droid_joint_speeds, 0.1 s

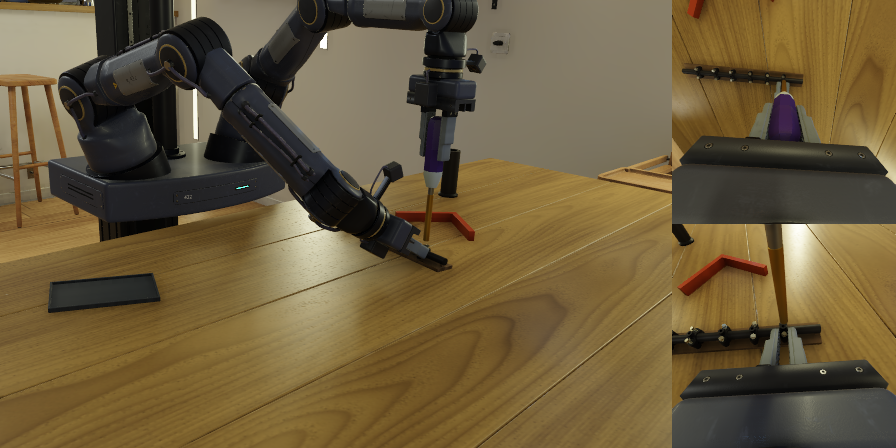R joints -6 75 -2 58 55 48 64, 645 75 25, 14 84 -53, 99 -16 0, 11. L joints -24 65 -34 33 11 89 -92, 651 92 197, -1 -1 -100, 99 -16 -1, 31. Torso joints 455. Base. Camera 1265 -798 397, -65 70 -30, 72 69 5

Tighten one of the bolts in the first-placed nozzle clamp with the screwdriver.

[0.00, 0.00, 0.00, 0.00, 0.00, 0.00, 0.00, 0.93, 0.00, -0.04, 0.00, 0.08, -0.01, -0.04, -0.03, 1.00, 0.000, 0.000, 0.000, 0.00]
